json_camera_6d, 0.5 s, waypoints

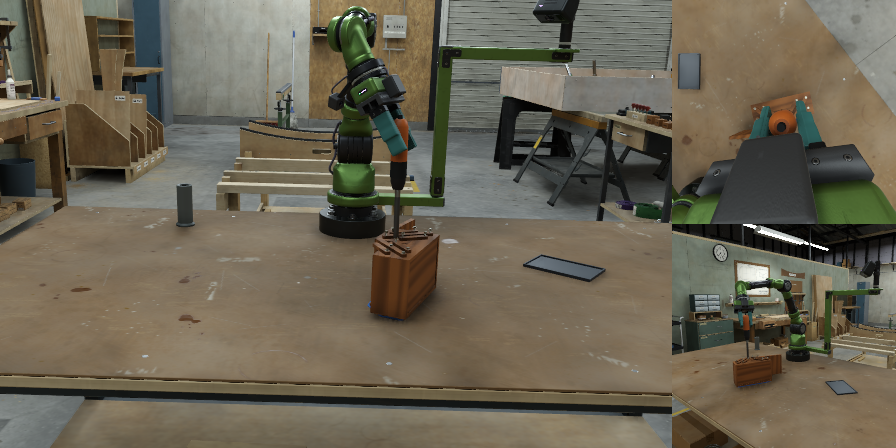R 116 -137 1187, 44 90 -3, -48 21 -86, 34. Camera 473, 3 -96 -26
{"arm": {"position": [0.116, -0.137, 1.187], "rotation": [0.761, -0.391, -0.518, -0.475, 0.207, -0.855], "gripper": 0.034}}

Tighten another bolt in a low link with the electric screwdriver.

{"arm": {"position": [0.116, -0.136, 1.184], "rotation": [0.761, -0.391, -0.518, -0.475, 0.208, -0.855], "gripper": 0.000}}
